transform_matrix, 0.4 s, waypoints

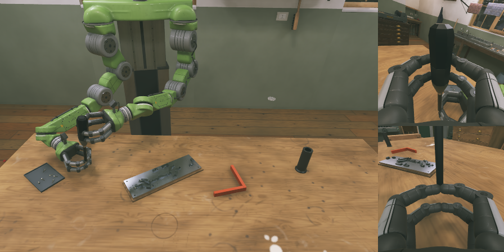R 505 -299 56, 69 68 -26, 70 -71 0, 0, tips 18 -7 130, 18 6 131, -18 6 130, -18 -5 131. L 533 -266 233, 48 -87 -6, -84 -48 25, 27, tips 18 21 146, 18 -22 146, -18 -22 146, -18 21 146. Base. Camera 1292 -64 717, -81 20 -55, 23 97 1
right matrix: 0.179 0.705 0.686 0.505 0.184 -0.709 0.680 -0.299 0.966 0.004 -0.257 0.056; gripper: 0.000; thumb: 0.018 -0.007 0.130; index: 0.018 0.006 0.131; middle: -0.018 0.006 0.130; ring: -0.018 -0.005 0.131
left matrix: 0.243 -0.840 0.485 0.533 0.073 -0.483 -0.873 -0.266 0.967 0.247 -0.056 0.233; gripper: 0.027; thumb: 0.018 0.021 0.146; index: 0.018 -0.022 0.146; middle: -0.018 -0.022 0.146; ring: -0.018 0.021 0.146
base: 0.000 0.000 0.000

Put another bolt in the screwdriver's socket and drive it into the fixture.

right matrix: 0.181 0.705 0.686 0.501 0.185 -0.709 0.680 -0.301 0.966 0.004 -0.259 0.042; thumb: 0.018 -0.005 0.129; index: 0.019 0.001 0.127; middle: -0.018 0.002 0.128; ring: -0.018 -0.001 0.128
left matrix: 0.243 -0.840 0.485 0.533 0.075 -0.482 -0.873 -0.266 0.967 0.248 -0.054 0.236; gripper: 0.013; thumb: 0.019 -0.009 0.131; index: 0.019 0.022 0.120; middle: -0.017 0.021 0.121; ring: -0.018 -0.021 0.121
